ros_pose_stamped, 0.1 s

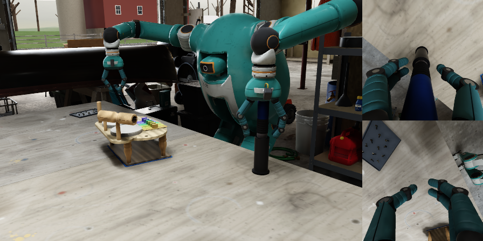R 429 -353 140, 1 0 -100, -84 55 -1, 21, tips 0 -20 145, 12 19 146, -12 19 147. L 424 480 118, 0 0 -100, 69 -72 0, 57, tips 0 38 146, 12 -37 147, -12 -37 147. Base. Camera 1105 1008 383, -59 -76 -26, -79 62 -3
right_pose: {position: {x: 0.4295, y: -0.3526, z: 0.1401}, orientation: {x: -0.476, y: 0.879, z: -0.003, w: 0.004}}
right_gripper: {position: 0.0215}
right_thumb: {thumb_x: 0.0000, thumb_y: -0.0198, thumb_z: 0.1453}
right_index: {index_x: 0.0115, index_y: 0.0190, index_z: 0.1464}
right_middle: {middle_x: -0.0115, middle_y: 0.0185, middle_z: 0.1466}
left_pose: {position: {x: 0.4239, y: 0.4795, z: 0.1177}, orientation: {x: 0.927, y: 0.374, z: 0.000, w: 0.002}}
left_gripper: {position: 0.0574}
left_thumb: {thumb_x: 0.0000, thumb_y: 0.0378, thumb_z: 0.1456}
left_index: {index_x: 0.0115, index_y: -0.0368, index_z: 0.1470}
left_middle: {middle_x: -0.0115, middle_y: -0.0366, middle_z: 0.1471}
base: {forward: 0.0000, left: 0.0000, turn_left: 0.000}

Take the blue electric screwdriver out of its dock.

right_pose: {position: {x: 0.4297, y: -0.3523, z: 0.1400}, orientation: {x: -0.476, y: 0.879, z: -0.003, w: 0.004}}
right_gripper: {position: 0.0216}
right_thumb: {thumb_x: 0.0000, thumb_y: -0.0196, thumb_z: 0.1452}
right_index: {index_x: 0.0115, index_y: 0.0191, index_z: 0.1463}
right_middle: {middle_x: -0.0115, middle_y: 0.0189, middle_z: 0.1467}
left_pose: {position: {x: 0.4234, y: 0.4799, z: 0.1158}, orientation: {x: 0.927, y: 0.374, z: -0.001, w: 0.001}}
left_gripper: {position: 0.0491}
left_thumb: {thumb_x: 0.0000, thumb_y: 0.0329, thumb_z: 0.1456}
left_index: {index_x: 0.0115, index_y: -0.0319, index_z: 0.1469}
left_middle: {middle_x: -0.0115, middle_y: -0.0312, middle_z: 0.1471}
base: {forward: 0.0000, left: 0.0002, turn_left: 0.000}
